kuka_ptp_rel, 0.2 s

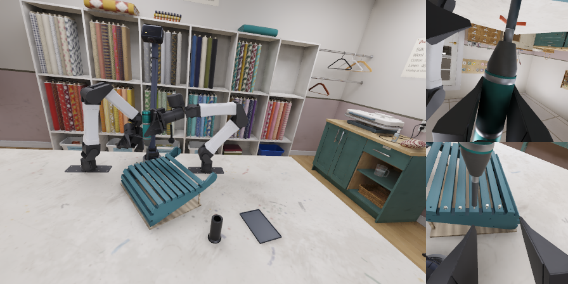R joints 127 6 129 83 148 -71, 88 -62 144, 88 26 -41, 42 -82 39, 62. L joints 86 -40 137 9 110 3, 136 -10 232, 40 -88 -25, 91 40 4, 37. Camera 990 135 556, -91 18 -37, 15 98 11

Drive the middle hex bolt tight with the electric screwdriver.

R: GRIP(61.8)
L: PTP_REL {A1 0.00, A2 0.00, A3 -0.01, A4 0.00, A5 0.00, A6 -0.09}
L: GRIP(27.4)
